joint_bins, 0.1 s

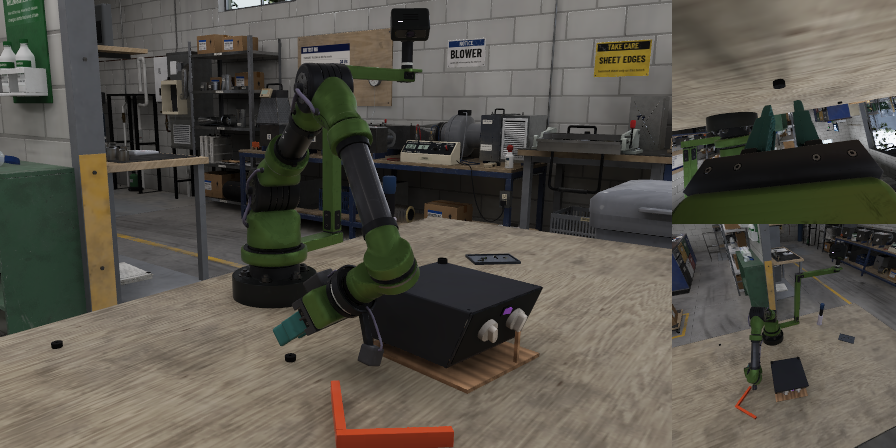R joints 26 48 -1 92 -55 109 128, 246 -207 49, -80 0 -60, 0 -100 0, 28. Camera 821 -805 378, -62 76 -20, 77 64 0

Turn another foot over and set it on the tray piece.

128 129 128 128 129 126 129 77
